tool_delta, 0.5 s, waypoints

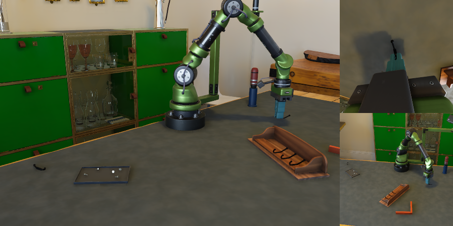R 456 400 1299, 0 100 0, 12 0 -99, 4. Camera 443, 0 29 96, 100 0 0

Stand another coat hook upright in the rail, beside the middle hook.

R461564447501500501496
